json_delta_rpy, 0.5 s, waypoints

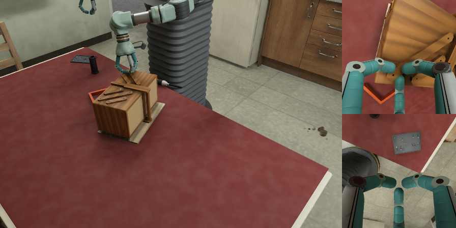R 453 -333 289, 9 -6 -99, -9 -99 5, 12, tips 0 -14 132, 12 7 132, -12 7 133. L 642 239 173, 11 31 -94, 32 89 33, 16, tips 0 15 132, 15 -7 133, -15 -7 133. Base. Camera 1380 1188 835, -58 -54 -61, -67 74 -1

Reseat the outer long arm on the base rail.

{"right": {"position": {"x": 0.4, "y": 0.1, "z": -0.2}, "rotation": {"roll": 0.0, "pitch": 0.1, "yaw": 0.0}, "grip": 0.08, "thumb": {"thumb_x": 0.0, "thumb_y": -0.1, "thumb_z": -0.1}, "index": {"index_x": 0.1, "index_y": 0.1, "index_z": -0.1}, "middle": {"middle_x": 0.1, "middle_y": 0.8, "middle_z": -0.1}}, "left": {"position": {"x": -0.6, "y": 2.4, "z": -1.7}, "rotation": {"roll": 0.1, "pitch": 0.1, "yaw": -0.8}, "grip": 0.20, "thumb": {"thumb_x": 0.0, "thumb_y": 7.5, "thumb_z": 1.0}, "index": {"index_x": 3.9, "index_y": -5.9, "index_z": 0.3}, "middle": {"middle_x": -3.3, "middle_y": -4.6, "middle_z": 0.4}}, "base": {"forward": -0.1, "left": -0.1, "turn_left": 0.0}}
